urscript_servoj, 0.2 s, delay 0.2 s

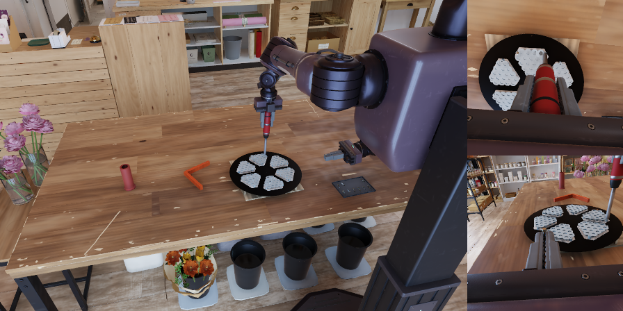R joints 40 31 -89 58 -9 57 -148, 450 -14 883, 0 99 -13, 100 0 0, 2. L joints 86 8 -125 36 -64 25 -54, 639 192 958, -1 1 -100, 2 -100 -1, 29. Torso joints 874. Base. Camera -520 563 1644, 80 -16 -58, -20 -98 -1
servoj([0.6993, 0.5486, -1.5603, 1.0139, -0.1654, 0.9967, -2.5858]) # right
rq_move(251) # right
servoj([1.4970, 0.1437, -2.1763, 0.6240, -1.1234, 0.4344, -0.9443]) # left
rq_move(187) # left
set_torso([0.874])
set_base([0.000, 0.000, 0.0000])

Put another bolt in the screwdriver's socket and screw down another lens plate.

servoj([0.6982, 0.5530, -1.5598, 1.0211, -0.1646, 0.9938, -2.5870]) # right
rq_move(254) # right
servoj([1.5137, 0.1772, -2.1440, 0.6744, -1.1286, 0.4060, -0.9142]) # left
rq_move(254) # left
